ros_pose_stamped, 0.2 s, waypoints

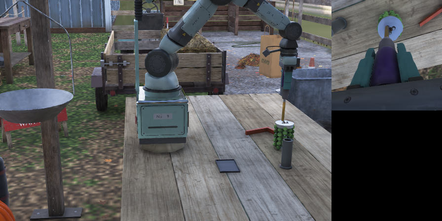R 506 -100 284, 0 0 -100, 12 99 0, 35. Camera -119 -1804 694, 7 96 -28, 100 -8 0
pose: {position: {x: 0.5062, y: -0.1001, z: 0.2841}, orientation: {x: -0.061, y: -0.998, z: -0.001, w: 0.001}}
gripper: {position: 0.0346}

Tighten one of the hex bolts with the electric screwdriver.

pose: {position: {x: 0.4999, y: -0.0988, z: 0.2921}, orientation: {x: -0.061, y: -0.998, z: -0.001, w: 0.001}}
gripper: {position: 0.0246}
